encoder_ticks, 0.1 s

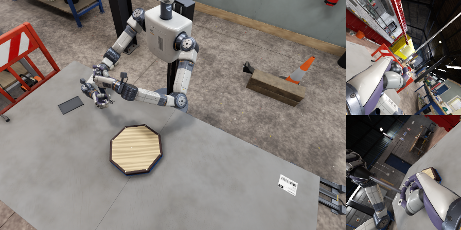R joints 54 7 -48 45 142 -66 -1, 610 90 198, -61 77 19, 78 62 0, 0, tips 18 39 106, 20 51 108, 7 45 63, -10 43 56, -22 42 51. L joints 50 25 -27 91 112 -48 37, 588 22 396, -35 -94 6, -93 34 -15, 0, tips 36 -63 103, 20 -36 70, 5 -34 70, -9 -31 65, -21 -29 64. Torso joints 626. Base. Camera 856 764 1048, -42 -34 -84, -68 73 5
2668,2127,1498,2563,3665,1302,2035,0,18,39,106,20,51,108,7,45,63,-10,43,56,-22,42,51,2620,2336,1744,3087,3319,1504,2467,0,36,-63,103,20,-36,70,5,-34,70,-9,-31,65,-21,-29,64,626,0,0,2048

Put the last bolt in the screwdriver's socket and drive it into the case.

2693,2106,1497,2501,3669,1245,2026,0,19,44,104,21,46,105,7,45,63,-10,43,56,-21,41,51,2622,2338,1742,3088,3318,1503,2468,0,34,-66,101,22,-44,57,5,-46,59,-10,-41,53,-22,-41,47,626,0,0,2048
